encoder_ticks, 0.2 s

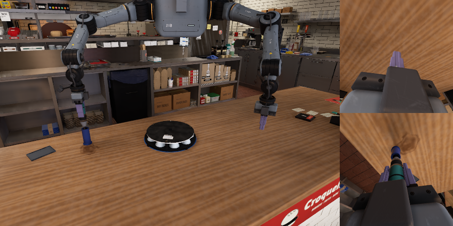R joints 66 61 -98 68 -58 -1 -3, 456 -521 184, 0 0 -100, 98 20 0, 36. L joints 76 40 -122 63 -48 7 92, 520 400 148, 0 0 -100, -46 -89 0, 0. Torso joints 621. Base. Camera 1440 -32 597, -92 -2 -38, -3 100 0
2795,2740,930,2826,1386,2042,2011,36,2907,2503,659,2761,1503,2132,3089,0,621,0,0,2048

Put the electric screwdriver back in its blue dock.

2781,2728,929,2807,1401,2045,2005,1,2907,2503,660,2760,1503,2132,3089,0,621,0,0,2048
